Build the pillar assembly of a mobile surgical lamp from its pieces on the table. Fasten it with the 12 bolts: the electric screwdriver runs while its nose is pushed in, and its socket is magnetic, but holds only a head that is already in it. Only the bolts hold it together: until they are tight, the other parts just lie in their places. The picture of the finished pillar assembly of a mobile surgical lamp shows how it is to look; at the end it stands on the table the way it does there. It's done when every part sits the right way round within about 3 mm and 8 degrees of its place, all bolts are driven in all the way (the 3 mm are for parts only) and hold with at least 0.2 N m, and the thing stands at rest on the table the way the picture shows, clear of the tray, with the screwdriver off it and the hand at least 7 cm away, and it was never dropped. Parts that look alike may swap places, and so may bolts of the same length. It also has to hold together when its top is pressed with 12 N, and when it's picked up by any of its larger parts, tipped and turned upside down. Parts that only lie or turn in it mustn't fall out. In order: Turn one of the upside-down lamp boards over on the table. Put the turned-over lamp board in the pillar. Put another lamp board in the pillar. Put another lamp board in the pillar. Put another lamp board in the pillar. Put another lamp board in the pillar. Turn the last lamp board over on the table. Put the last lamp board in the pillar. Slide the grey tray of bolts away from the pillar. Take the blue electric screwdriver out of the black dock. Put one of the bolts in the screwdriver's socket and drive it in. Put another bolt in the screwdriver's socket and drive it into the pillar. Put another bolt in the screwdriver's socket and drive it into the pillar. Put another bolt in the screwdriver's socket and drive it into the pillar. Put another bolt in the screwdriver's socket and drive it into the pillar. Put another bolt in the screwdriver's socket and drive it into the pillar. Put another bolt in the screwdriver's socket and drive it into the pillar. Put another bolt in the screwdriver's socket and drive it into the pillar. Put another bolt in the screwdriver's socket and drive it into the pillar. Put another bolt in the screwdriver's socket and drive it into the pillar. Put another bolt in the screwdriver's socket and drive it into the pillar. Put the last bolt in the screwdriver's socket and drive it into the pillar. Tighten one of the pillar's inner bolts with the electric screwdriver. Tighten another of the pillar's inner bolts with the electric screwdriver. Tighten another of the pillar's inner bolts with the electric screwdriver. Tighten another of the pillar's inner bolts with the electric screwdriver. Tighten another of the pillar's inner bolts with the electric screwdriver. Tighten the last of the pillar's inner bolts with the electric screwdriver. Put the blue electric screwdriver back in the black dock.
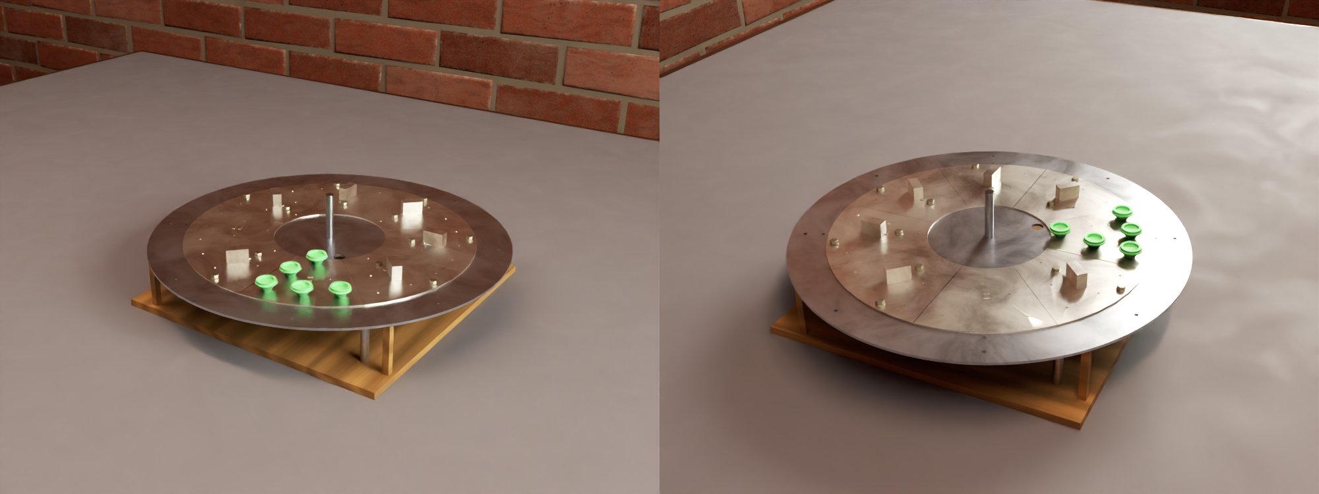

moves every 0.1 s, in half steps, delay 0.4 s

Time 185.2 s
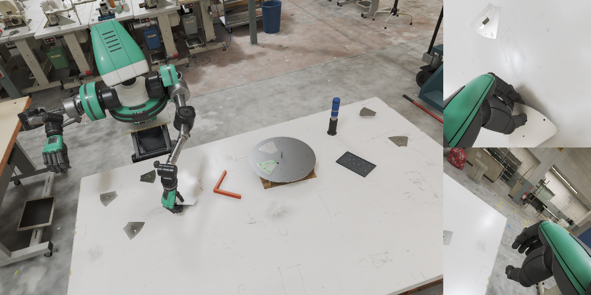C541 R313699469511591460524458412031t515524624i521570625m504570625r488571622l472573609e235693555 L419761462539587531567450554009t515468625i521443626m504445625r488444622l472442609e429704540

Li500506498m500501500r500501500
L500498500i500506498l500501500
L504488502
L507474505t500493498
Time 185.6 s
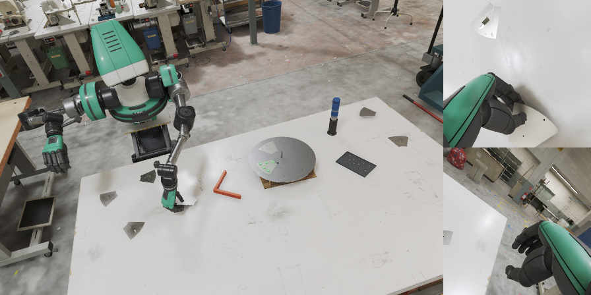C541 R313699469511591460524458412031t515524624i521570625m504570625r488571622l472573609e235693555 L419761462539587531567450554006t515466624i521443626m504446625r488449622l473447609e429704540

L512464511
L516458516m500502499r500501500e541486512
L522458518498500504500
L524460519495500509500m500503499
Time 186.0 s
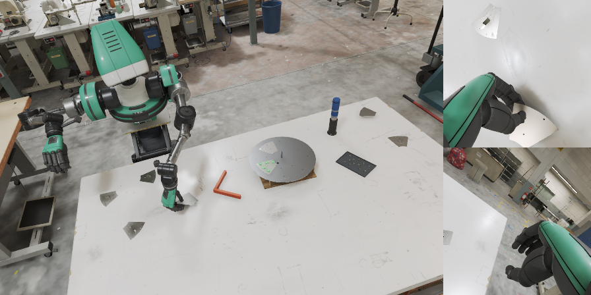C541 R313699469511591460524458412031t515524624i521570625m504570625r488571622l472573609e235693555 L420759462539586531567450554002t515463623i521446625m504447625r487450622l473448609e429704540

L524466519484500521500m500502499
L525472518473500533500
L524478516469500541500
L519484513468500542500
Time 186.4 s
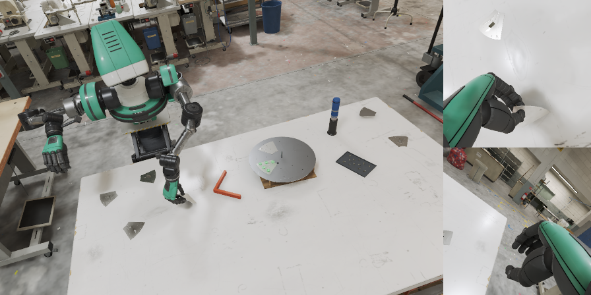C541 R313699469511591460524458412031t515524624i521570625m504570625r488571622l472573609e235693555 L424749465537588529569453555000t515461623i521448624m504448624r487451622l473448609e441702544

L513490510468500542500
L508496506468500542500
L504504505468500542500e533544558
L501510502468500542500
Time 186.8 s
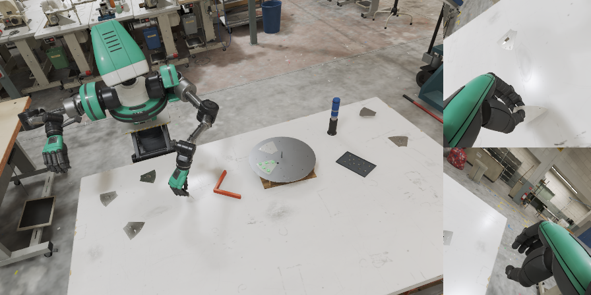C541 R313699469511591460524458412031t515524624i521570625m504570625r488571622l472573609e235693555 L427745468511599508577486562000t515461623i521448624m504448624r488451622l473448609e458709557

L499512498469500541500i500501500m500502499
L497516497472500536500
L497516497480498527500t500497500
L497516497487498519500i500502499l500501500
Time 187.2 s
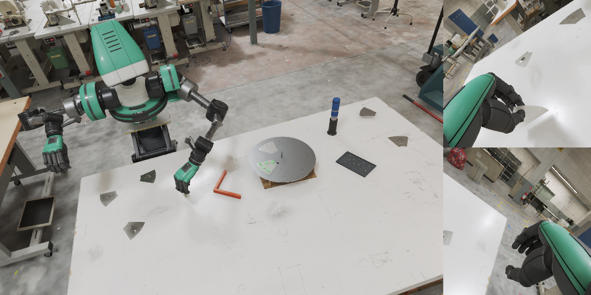C541 R313699469511591460524458412031t515524624i521570625m504570625r488571622l472573609e235693555 L427745468485598487577520561000t515461623i521448624m504448624r488451622l473448609e465716567

L499510498492500509500i500503499
Lt500496499m500502499r500501500l500501500
L500500500
Lm501503499l500501500
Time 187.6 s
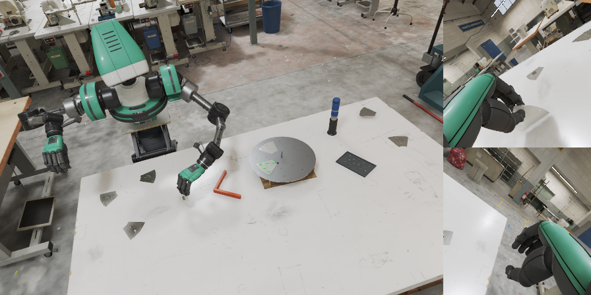C541 R313699469511591460524459412031t515524624i521570625m504570625r488571622l472573609e235693555 L426747467463588470568547555000t515461623i521448625m504449624r488451622l473448609e465726575

hold
hold
L503502503t500497499m500501499
L510508510t500499500i500501500m499500500
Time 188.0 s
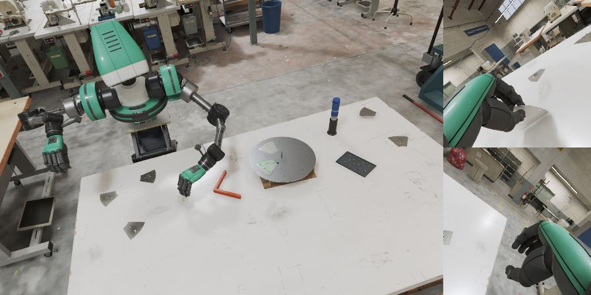C541 R313699469511591460524458412031t515524624i521570625m504570625r488571622l472573609e235693555 L426748467461586468567550554000t515461624i521448624m504449624r488452622l473450609e465728576

L517516514t500501500i500499500m500499500r500499500l500499500
L521520516t500502500i500498500m500498500r500498500l500498500
L521522516t500502500i500497500m500497500r500497500l500497500
L517524514t500503500i500497500m500497500r500497500l500496500
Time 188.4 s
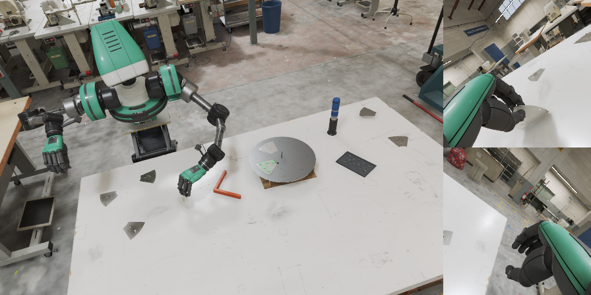C541 R313699469511591460524458412031t515524624i521570625m504570625r488571622l472573609e235693555 L426748467461586468567550554000t515461624i521448624m504449624r488452622l472450609e465728576

L514524514t500507500i500492500m500491500r500492500l500492500
L513526513i500492501m500491501r500486500l500489500
L513524513t500505501r500489500l500493500
L517520514m500497501l500493500
